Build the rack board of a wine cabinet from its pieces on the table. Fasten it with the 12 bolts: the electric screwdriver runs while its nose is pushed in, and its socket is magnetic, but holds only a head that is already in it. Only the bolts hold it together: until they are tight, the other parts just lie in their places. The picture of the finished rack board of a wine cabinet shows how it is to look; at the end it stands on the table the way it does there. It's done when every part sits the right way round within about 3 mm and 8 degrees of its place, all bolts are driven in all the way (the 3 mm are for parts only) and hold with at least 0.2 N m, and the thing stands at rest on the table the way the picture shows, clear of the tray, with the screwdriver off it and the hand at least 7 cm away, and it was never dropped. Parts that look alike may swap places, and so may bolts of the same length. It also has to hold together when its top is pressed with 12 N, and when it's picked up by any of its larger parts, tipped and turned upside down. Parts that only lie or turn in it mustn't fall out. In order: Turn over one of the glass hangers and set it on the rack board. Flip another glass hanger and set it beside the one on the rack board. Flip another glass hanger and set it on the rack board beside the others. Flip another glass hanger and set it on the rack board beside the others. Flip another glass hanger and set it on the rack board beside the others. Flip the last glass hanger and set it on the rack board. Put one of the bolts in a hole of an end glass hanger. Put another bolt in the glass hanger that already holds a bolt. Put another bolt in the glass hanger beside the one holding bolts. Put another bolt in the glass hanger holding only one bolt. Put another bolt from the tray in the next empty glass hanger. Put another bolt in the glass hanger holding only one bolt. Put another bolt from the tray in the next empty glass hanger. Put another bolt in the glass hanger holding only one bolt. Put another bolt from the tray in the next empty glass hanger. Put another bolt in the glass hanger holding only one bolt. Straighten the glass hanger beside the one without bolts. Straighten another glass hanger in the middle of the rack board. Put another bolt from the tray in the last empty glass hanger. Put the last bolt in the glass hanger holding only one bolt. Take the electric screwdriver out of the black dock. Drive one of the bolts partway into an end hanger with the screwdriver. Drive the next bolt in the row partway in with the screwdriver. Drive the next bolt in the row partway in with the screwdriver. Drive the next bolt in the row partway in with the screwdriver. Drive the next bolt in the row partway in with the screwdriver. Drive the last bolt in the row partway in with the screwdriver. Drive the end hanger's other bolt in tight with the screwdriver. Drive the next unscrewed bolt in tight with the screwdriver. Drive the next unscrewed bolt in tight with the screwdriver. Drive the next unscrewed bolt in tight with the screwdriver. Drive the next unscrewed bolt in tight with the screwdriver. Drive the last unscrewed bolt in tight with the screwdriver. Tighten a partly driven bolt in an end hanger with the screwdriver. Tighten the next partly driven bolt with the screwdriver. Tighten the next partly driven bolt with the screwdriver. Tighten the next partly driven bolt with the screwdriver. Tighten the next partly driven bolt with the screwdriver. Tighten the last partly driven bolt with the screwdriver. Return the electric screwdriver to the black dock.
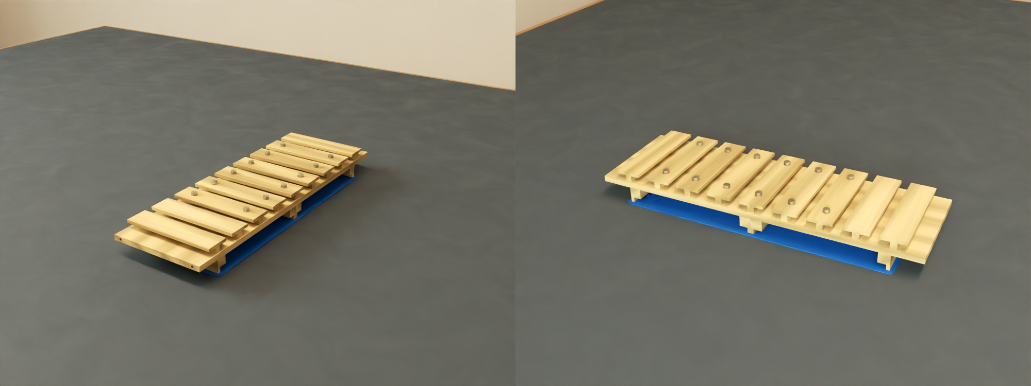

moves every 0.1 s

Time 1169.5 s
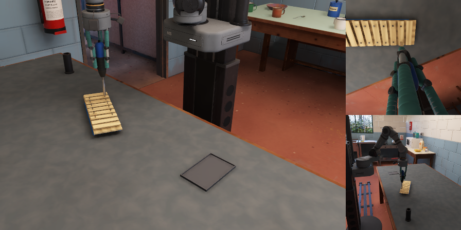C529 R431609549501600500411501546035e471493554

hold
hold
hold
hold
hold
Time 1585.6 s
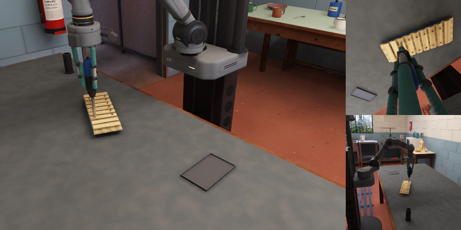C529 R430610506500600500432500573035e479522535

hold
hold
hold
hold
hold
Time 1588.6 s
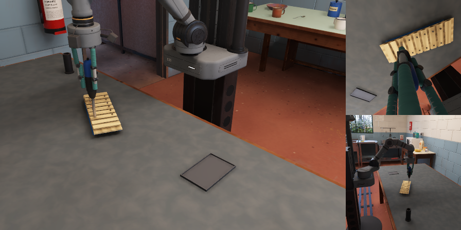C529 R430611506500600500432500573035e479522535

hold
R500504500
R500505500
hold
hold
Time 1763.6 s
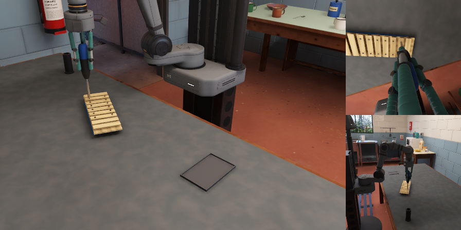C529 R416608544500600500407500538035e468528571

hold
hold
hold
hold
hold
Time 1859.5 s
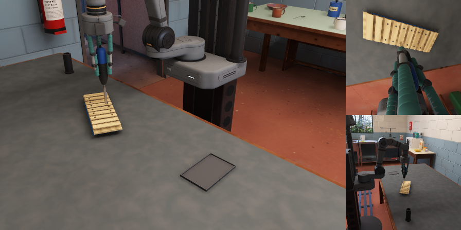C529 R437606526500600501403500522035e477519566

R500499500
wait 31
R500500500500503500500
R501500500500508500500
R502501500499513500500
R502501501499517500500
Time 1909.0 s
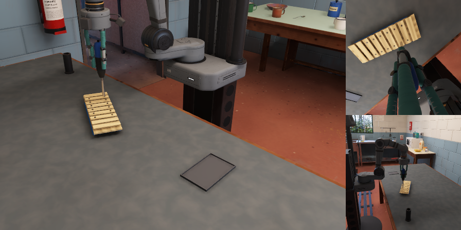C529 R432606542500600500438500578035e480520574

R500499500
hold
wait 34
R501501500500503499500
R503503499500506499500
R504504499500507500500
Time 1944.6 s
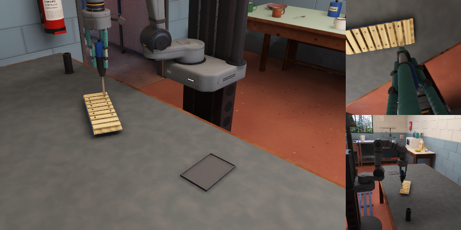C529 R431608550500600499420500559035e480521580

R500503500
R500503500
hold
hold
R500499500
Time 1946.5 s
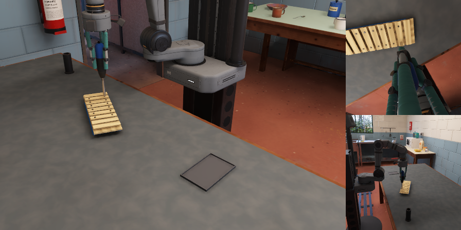C529 R431609549500600499420501559035e480522579

hold
hold
hold
hold
hold
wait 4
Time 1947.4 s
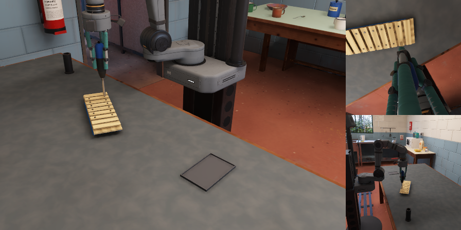C529 R431609549500600499420500559035e480522579

R500500500
R500502500
R500504500
R500505500
hold
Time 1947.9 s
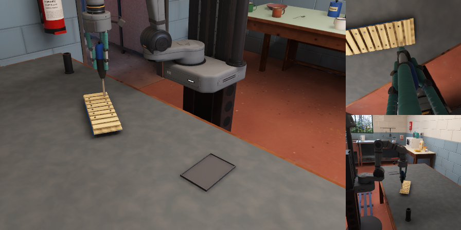C529 R431610549500600499420500559035e480522579

hold
R500503500
hold
R500504500
hold
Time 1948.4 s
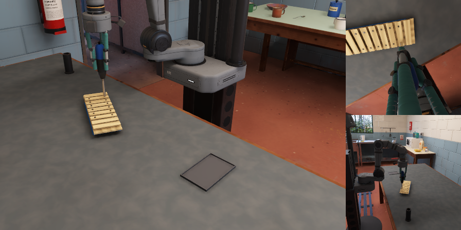C529 R431611549500600499420500559035e480522579

hold
hold
R500504500
hold
hold
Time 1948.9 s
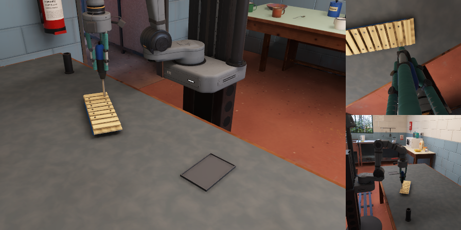C529 R431611549500600499420500559035e480522579

R500504500
hold
hold
hold
R500504500
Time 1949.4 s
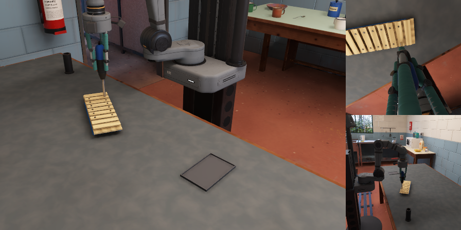C529 R431611549500600499420500559035e480522579

hold
R500504500
hold
R500504500
hold
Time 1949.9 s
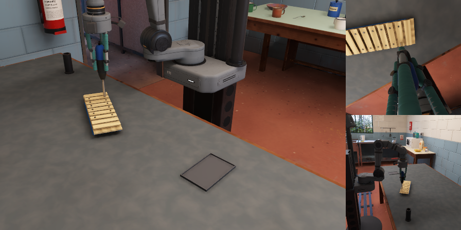C529 R431611549500600499419500559035e480522579

hold
hold
R500505500
hold
R500504500
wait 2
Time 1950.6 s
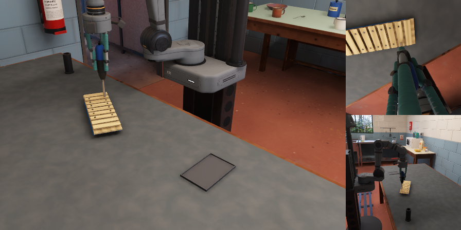C529 R431611549500600499420500559035e480522579

hold
hold
hold
hold
hold
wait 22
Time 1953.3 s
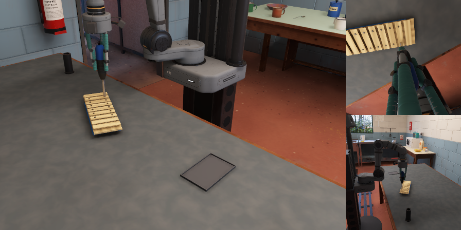C529 R431611549500600499420500559035e480522579

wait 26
R500504500500499500500
R500505500500496500500
R500500500500493500500
R500486500
R501477501
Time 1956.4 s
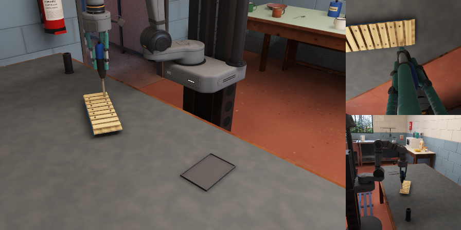C529 R431609549500600500416500554035e480523580

R501480501
R501490500
hold
hold
hold
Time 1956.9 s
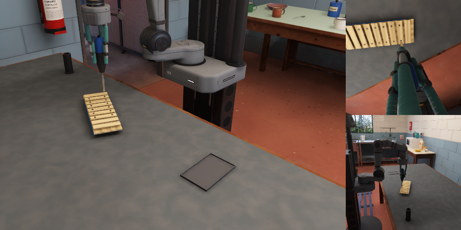C529 R431604549500600499416500554035e481522581

hold
hold
hold
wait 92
R496495506500498500500
R486487520500493500500
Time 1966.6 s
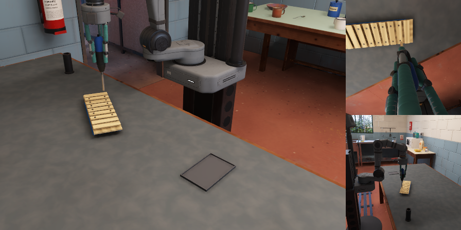C529 R430603551500600499414500552035e481522581

R481484527500491500500
R488490519
hold
hold
hold
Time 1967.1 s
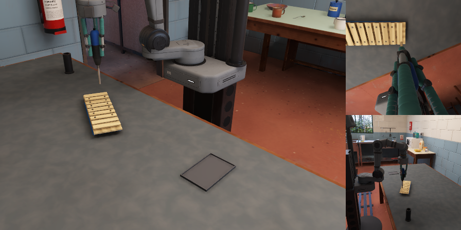C529 R426599557500600500411500546035e478522584

hold
hold
R500496500
R500490500e499495501
R500484500e499486501
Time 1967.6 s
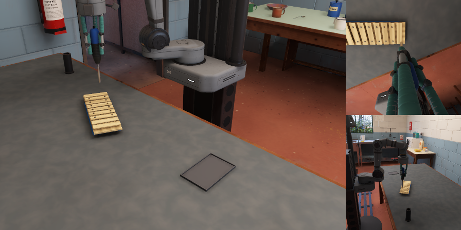C529 R425597557500600500411500546035e478522584

R500478500e499478501
R500473500e499473500
R500469501e500469500
R500466500e500464500
R500465500e500460500
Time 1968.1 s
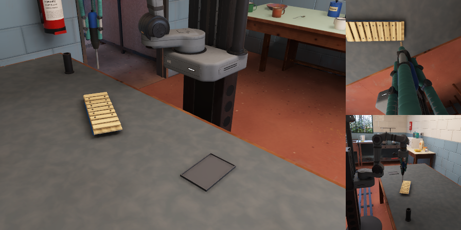C529 R425581557500600499411500546035e478510585

R500467500e499456500
R500468500e500453500
R500472500e500452500
R501476500e500453500
R500482500e500458500
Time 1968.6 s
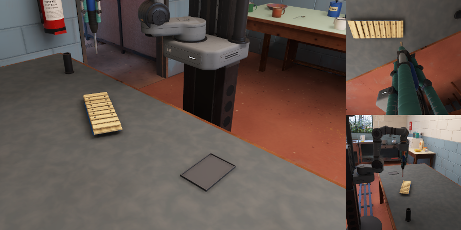C529 R425566557500600499411500546035e478497584

R500489500e500465500
Re500475500
hold
hold
hold
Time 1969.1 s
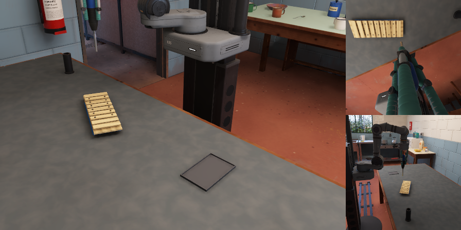C529 R425565557500600499411500546035e478489584

hold
hold
hold
R498499503
R495500509
R488502517
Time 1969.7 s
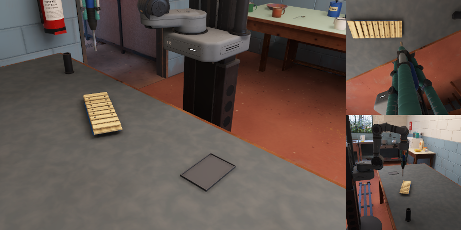C529 R424565560500600499411500546035e478489585

R482504524
R478506532
R476507538
R474507541
R473508541
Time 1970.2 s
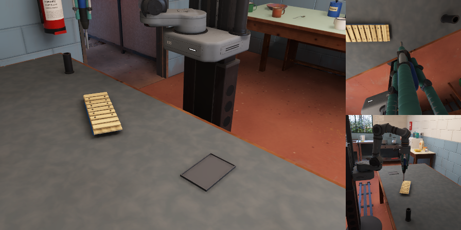C529 R411569579501600499411501546035e469490591

R472510540
R471511539
R470509539
R471506539
R471506539
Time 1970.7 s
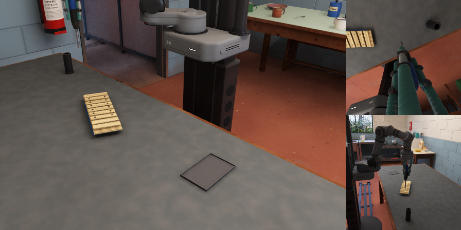C529 R396575600501600499411501546035e455493599

R471507539
R472508538
R473508537
R473509539
R473509540
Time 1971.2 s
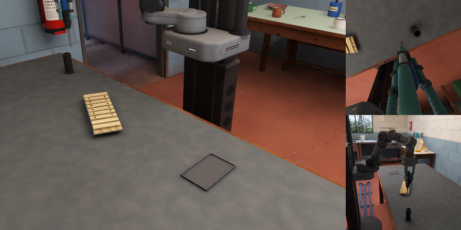C529 R381580621501600499411501546035e439501610

R475508538
R477506532
R482503523
R487502515
R493500508
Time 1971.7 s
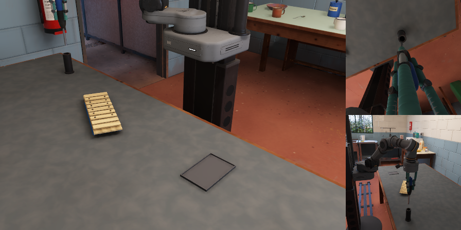C529 R371583634500600499411501546035e428513620

R497499503
hold
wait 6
R501499500
hold
hold
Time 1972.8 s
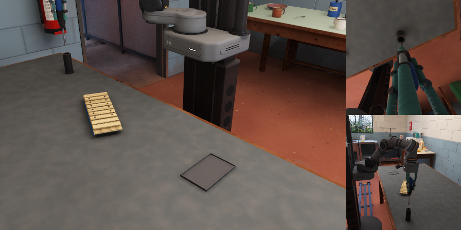C529 R371583635500600499411500546035e427514621

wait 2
R500502500
R500506500
R501512500
R501517500
R501521500
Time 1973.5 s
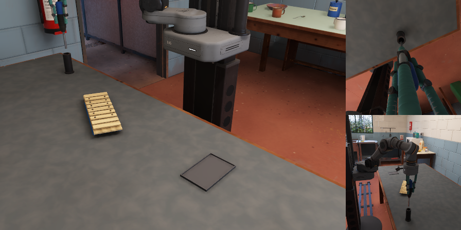C529 R371588635500600499411500546035e427514620

R501523501
R501525501
R500525500
R500526500
R499526500
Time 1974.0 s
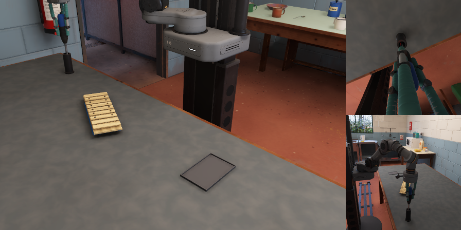C529 R370603635500600499411500546035e426516621

R500525499
R501521499
R501517499
R500513500
R500509501
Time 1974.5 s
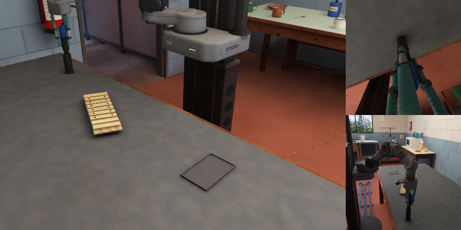C529 R370614635500600499411500546035e423519621

R500507501
R500505500
R500504499
R501502499
R501503499500499500500
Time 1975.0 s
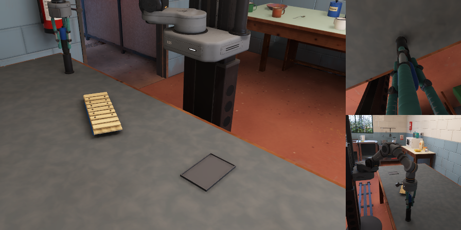C529 R370617635500600500411500546035e423520621

hold
hold
hold
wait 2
R501504499500500499535
hold
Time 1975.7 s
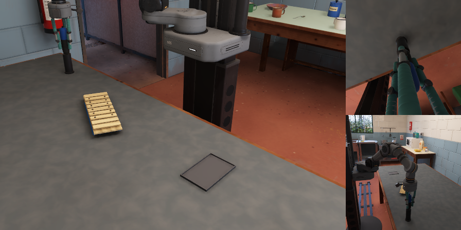C529 R370618635500600500411500546043e422520621

hold
hold
hold
hold
hold
R500496500
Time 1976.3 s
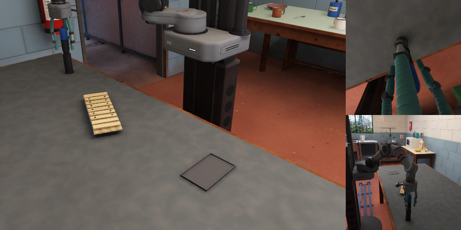C529 R370618635500600500411500546070e422520621

R500491499
R500483499
R500475499
R500468501
R500465502
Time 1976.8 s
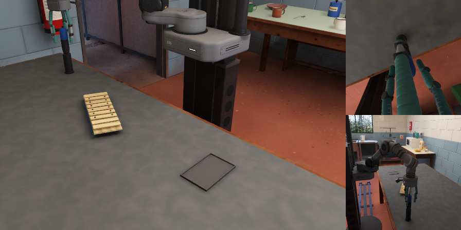C529 R370607634500600500411500546070e425516620

R499462500
R498461498
R498463498
R500468499
R501477500
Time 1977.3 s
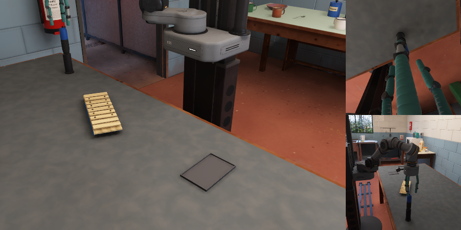C529 R370587634500600500411500546070e427514620

R501484500
R500492500
R500498500
hold
hold
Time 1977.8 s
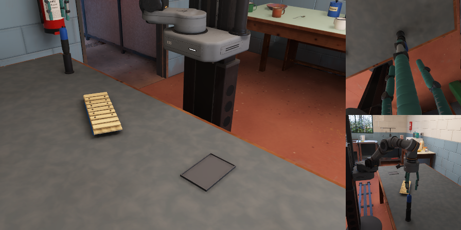C529 R370583634500600500411500546070e427514620

hold
hold
hold
hold
hold
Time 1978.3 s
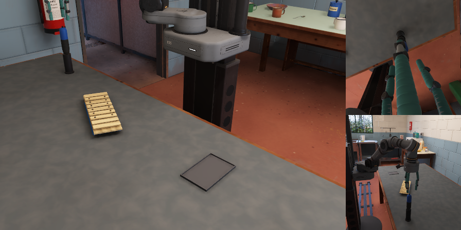C529 R370583634500600500411500546070e427514620

done
